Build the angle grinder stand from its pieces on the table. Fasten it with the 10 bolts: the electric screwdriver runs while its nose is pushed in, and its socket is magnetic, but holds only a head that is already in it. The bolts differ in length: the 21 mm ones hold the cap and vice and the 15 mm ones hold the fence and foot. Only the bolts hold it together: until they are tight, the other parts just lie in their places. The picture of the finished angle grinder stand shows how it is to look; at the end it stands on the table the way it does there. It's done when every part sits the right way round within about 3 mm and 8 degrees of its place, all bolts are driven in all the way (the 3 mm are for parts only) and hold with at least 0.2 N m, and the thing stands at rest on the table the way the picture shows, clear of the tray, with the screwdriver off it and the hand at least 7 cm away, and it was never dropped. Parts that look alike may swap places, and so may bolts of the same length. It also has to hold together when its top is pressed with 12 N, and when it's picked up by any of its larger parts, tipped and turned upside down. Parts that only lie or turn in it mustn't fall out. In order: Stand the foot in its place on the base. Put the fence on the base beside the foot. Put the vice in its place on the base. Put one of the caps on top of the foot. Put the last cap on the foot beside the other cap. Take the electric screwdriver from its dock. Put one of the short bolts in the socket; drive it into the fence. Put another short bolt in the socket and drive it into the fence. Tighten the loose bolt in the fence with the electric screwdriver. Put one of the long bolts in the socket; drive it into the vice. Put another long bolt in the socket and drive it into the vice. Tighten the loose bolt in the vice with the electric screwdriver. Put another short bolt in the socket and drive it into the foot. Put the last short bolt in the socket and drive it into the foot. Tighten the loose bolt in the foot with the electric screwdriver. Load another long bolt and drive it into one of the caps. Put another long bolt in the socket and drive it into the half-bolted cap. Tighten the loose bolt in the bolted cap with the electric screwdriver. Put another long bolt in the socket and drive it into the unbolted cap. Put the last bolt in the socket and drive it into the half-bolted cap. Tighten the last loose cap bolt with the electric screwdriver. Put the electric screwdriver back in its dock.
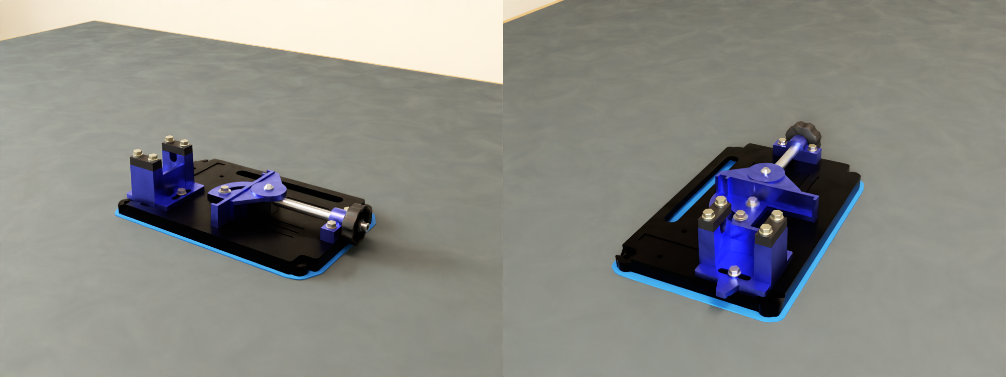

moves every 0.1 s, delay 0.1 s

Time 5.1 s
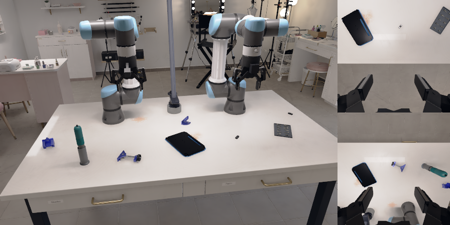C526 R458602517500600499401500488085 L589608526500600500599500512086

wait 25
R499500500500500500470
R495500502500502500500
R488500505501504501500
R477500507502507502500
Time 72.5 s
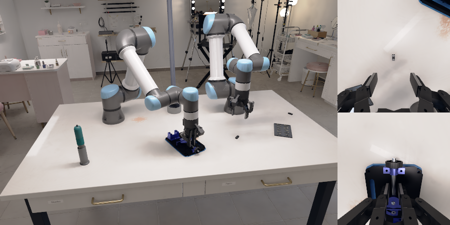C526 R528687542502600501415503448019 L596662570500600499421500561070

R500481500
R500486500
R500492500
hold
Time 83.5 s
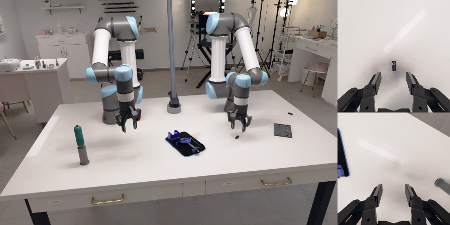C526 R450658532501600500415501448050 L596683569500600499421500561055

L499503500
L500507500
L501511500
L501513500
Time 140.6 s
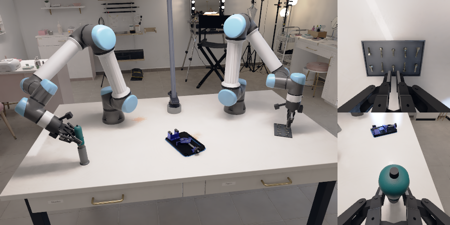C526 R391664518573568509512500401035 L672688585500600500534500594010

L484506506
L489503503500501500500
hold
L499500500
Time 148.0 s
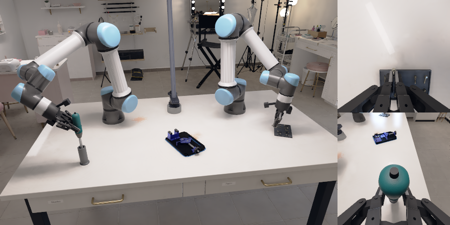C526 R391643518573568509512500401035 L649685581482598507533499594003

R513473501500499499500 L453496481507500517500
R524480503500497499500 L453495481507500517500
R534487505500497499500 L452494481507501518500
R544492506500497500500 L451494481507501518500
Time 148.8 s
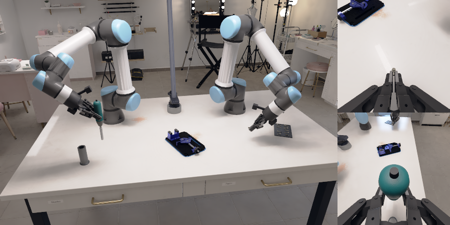C526 R423633523572568516521500402035 L609680563439575525536498593003

R550499504500496500500 L453496482507500517500
R551498504499496499500 L453496482507500518500
R551498505499496499500 L454494482506500518500
R550496506500496499500 L454494481506500518500
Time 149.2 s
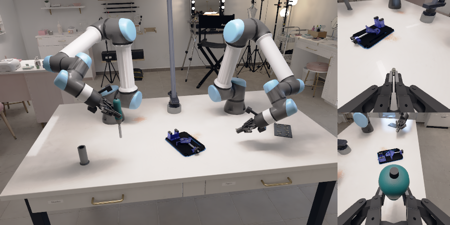C526 R442633525571568520527500404035 L591678555426559531537498593003

R551496506500496500500 L454494481507500517500
R552497506500497500500 L454495481507500517500
R551497506500497499500 L455494480507500517500
R551497506500496499500 L457496483506500516500
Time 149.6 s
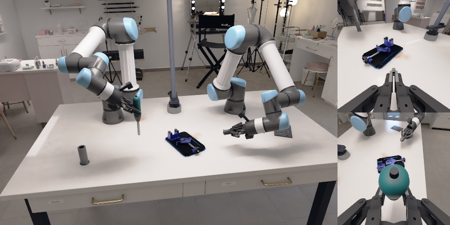C526 R465632529569568524533501405035 L572675546415537537539499592003

R553497505499496499500 L461497487505500514500
R552497504499496499500 L469499493504499510500
R552496504500497499500 L476501498503499506500
R551496504500497499500 L484502501
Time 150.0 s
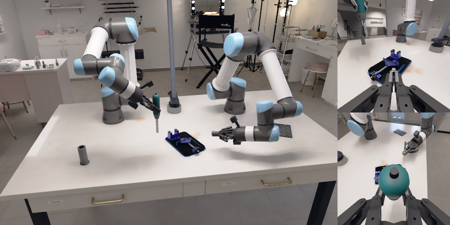C526 R490631533567568529539501408035 L556673541410519539540499592003

R551497504499496499500 L491502502
R551498504499496499500 L496502502
R550497504500497499500
R551497505500497499500 L500500500
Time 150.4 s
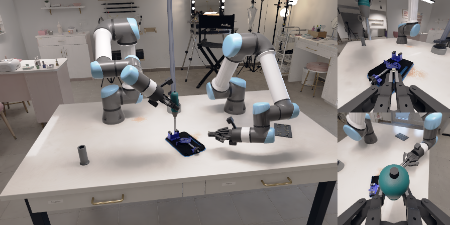C526 R512630536566568533545500411035 L553674542410518539539499592003

R551497505500496499500
R550497504500496499500
R549499503500497498500
R544500503499497498500 L500500500500500501500
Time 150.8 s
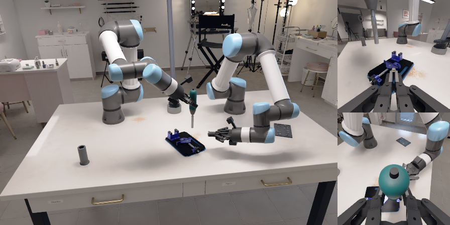C526 R534629539564567538551500414035 L553674542410518539539499592003

R538502503499498499500
R528504503500499499500
R519507504
R513508503
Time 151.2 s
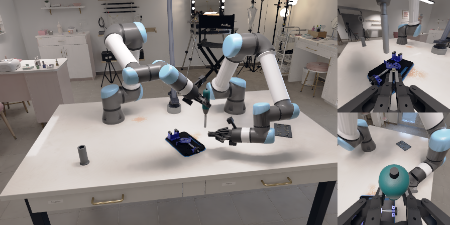C526 R546631541563567539553500415035 L553674542409518539539500592003

R510508503
R506505502
R503503502
R501501501
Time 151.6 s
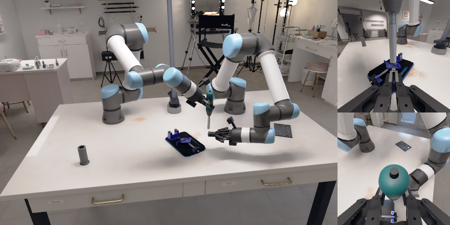C526 R550634543564567539553500415035 L553674542409517539539500592003

R501500501
hold
hold
hold
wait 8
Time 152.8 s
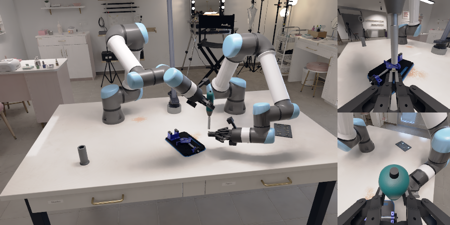C526 R550634543564567539553500415035 L553674542409517539539500592003

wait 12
R499501499
R499504499
R499506500
R500507500
R500505499
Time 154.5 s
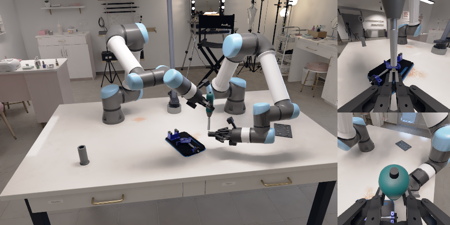C526 R550636543564567539553500415035 L553674542409517539539500592003

R500504500
R500503500
R500503500
R500504499
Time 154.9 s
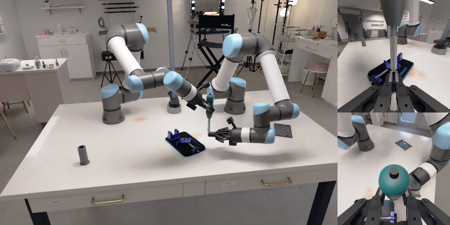C526 R550638543564567539553500415035 L553674542409518539539500592003

R500505500
R500505500 L500498500500500500500
R500505500
L500498500
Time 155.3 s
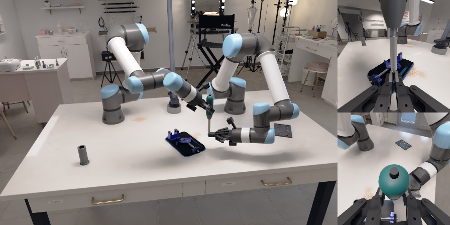C526 R550639543564566539553499415035 L553674542410518539539500592003

hold
R500501500
R500500500
R500499500
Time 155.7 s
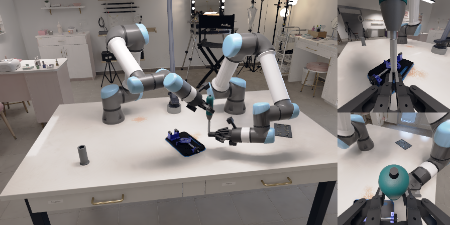C526 R550639543564566539553500415035 L553674542410518539539500592003

R500498500
hold
hold
hold
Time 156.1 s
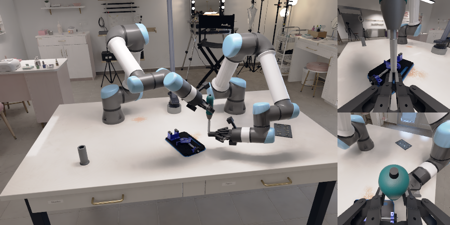C526 R550639543564567539553500415035 L553674542410518539539500592003

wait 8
L500500500500500500508
hold
hold
hold
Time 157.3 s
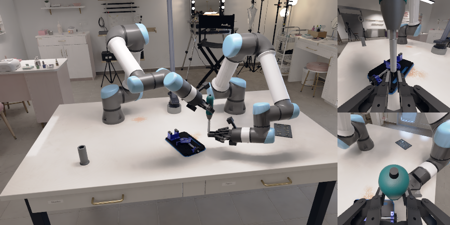C526 R550639543564567539553500415035 L553674542410518539539500592014

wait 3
L501500500
L503500499
L507498496
L512497494500500500496
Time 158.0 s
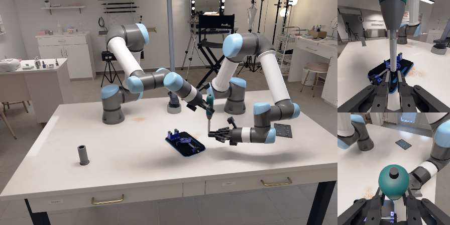C526 R550639543564567539553500415035 L555674541409518539539500592014

R497500501 L518495496499500498500
R493501503 L523494499499500496500
R483503508 L530495503497499493500
R473507512 L536499509496499490500
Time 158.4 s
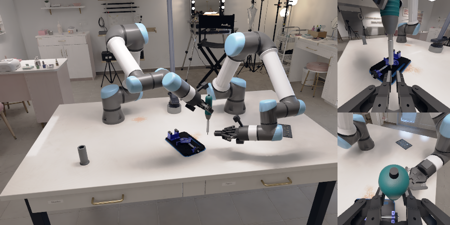C526 R548639544564567539553499415035 L563672541410522538539499592010

R467508515 L542503513495499487500
R465509517500499501500 L547507516494499485500
R465508516 L548507517494499484500
R465508516 L548506517494499483500
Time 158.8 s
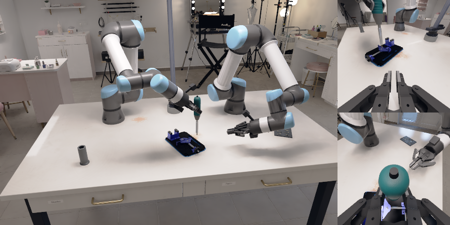C526 R532644550564567539553499415035 L584674548416544533536498593010

R467509515 L550506517494499483500
R473511512 L549506517494499483500
R482515508 L548507517494499483500
R491518504 L548507517494500483500
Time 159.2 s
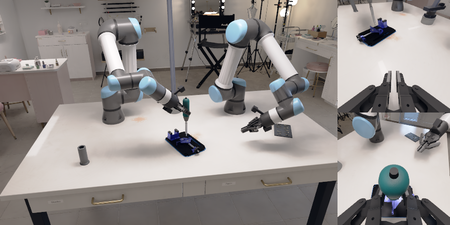C526 R521648555563567539553499415035 L602676555427562527533497594010

R497515501 L548507517494500483500
R499510500 L548507517494499483500
L549507516494499483500
R500502500 L550507516494499483500
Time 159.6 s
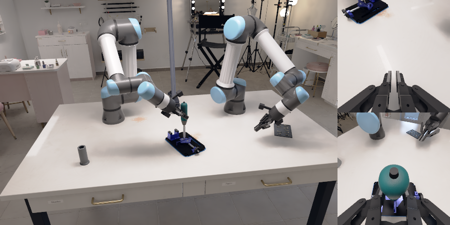C526 R519654555563567539553500415035 L623679563443580520530498595010

L549506516494499483500
L548505517494499483500
L548504518495499483500
L549505518495499483500
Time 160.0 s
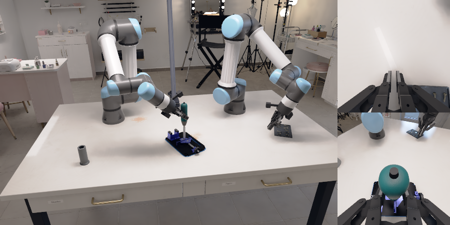C526 R519654555563567539553500415035 L646682573466593511527498596010

L549506517494499483500
L548506517494499483500
L545507516495499484500
L541508514496499485500
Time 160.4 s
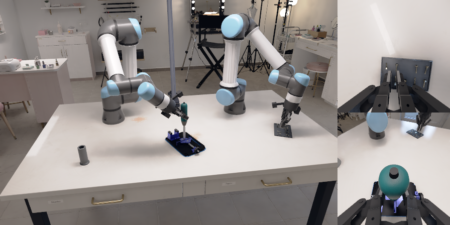C526 R519654555563567539553500415035 L664684580485599504525500597010

L531510509497499489500
L520512505498500493500
L510511503499500495500
L503507501
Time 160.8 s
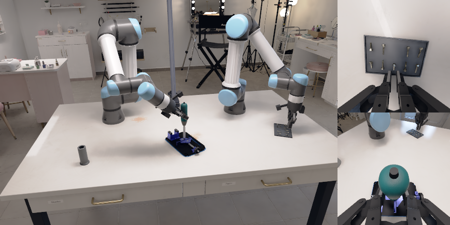C526 R519654555563567539553500415035 L676689584499600500524500597010

L500504499
hold
hold
hold
hold
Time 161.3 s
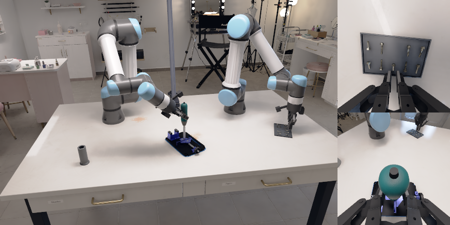C526 R519654555563567539553500415035 L676690584500600500524500597010

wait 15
R500500500
R500502500
R500503501
R500503501
R500503500
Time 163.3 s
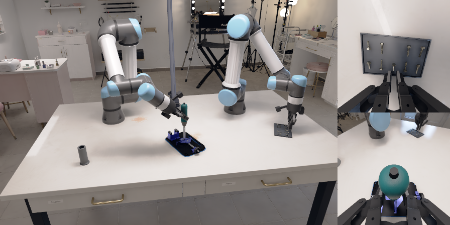C526 R519655556563567539553500415035 L676690584500600500524500597010

R500503500
R500502500
R500499500
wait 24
R500499499
R500500499
